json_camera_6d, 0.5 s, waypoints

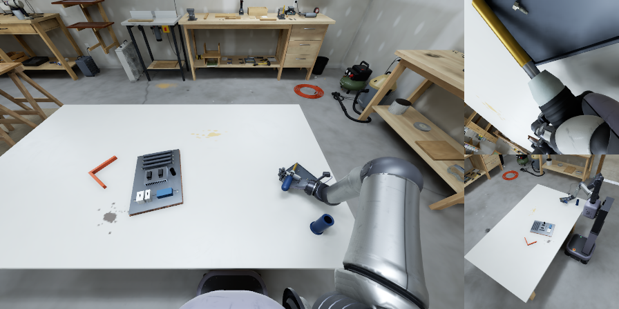R 226 63 700, -62 -77 14, -44 50 75, 0, tips 14 56 98, 18 60 104, 4 32 101, -10 45 101. Base. Head 0 50. Camera 1410, 0 -65 -76
{"arm": {"position": [0.226, 0.063, 0.700], "rotation": [0.647, -0.405, 0.646, -0.438, 0.496, 0.750], "gripper": 0.000, "thumb": [0.014, 0.056, 0.098], "index": [0.018, 0.060, 0.104], "middle": [0.004, 0.032, 0.101], "ring": [-0.010, 0.045, 0.101]}, "base": [0.000, 0.000, 0.000], "head": [-0.001, 0.866]}

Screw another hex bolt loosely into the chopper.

{"arm": {"position": [0.223, 0.062, 0.698], "rotation": [0.645, -0.407, 0.646, -0.436, 0.499, 0.749], "gripper": 0.000, "thumb": [0.017, 0.066, 0.091], "index": [0.017, 0.051, 0.103], "middle": [0.004, 0.028, 0.100], "ring": [-0.010, 0.045, 0.101]}, "base": [0.000, 0.000, 0.000], "head": [0.000, 0.866]}
